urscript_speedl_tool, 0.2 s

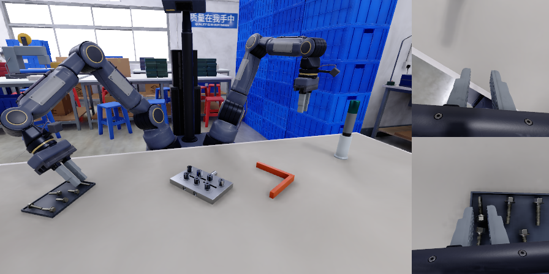R -376 347 542, 63 77 -8, -11 0 -99, 17. L 385 196 825, 0 100 -1, -72 -1 -69, 25. Base. Camera 369, 0 36 93, 100 0 0

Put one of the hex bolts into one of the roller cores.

speedl(in_tool([0.000, 0.000, 0.000, 0.00, 0.00, 0.00]), a=5) # right
rq_move(254) # right
speedl(in_tool([0.000, 0.000, 0.000, 0.00, 0.00, 0.00]), a=5) # left
rq_move(196) # left
set_base([0.000, 0.000, 0.00])
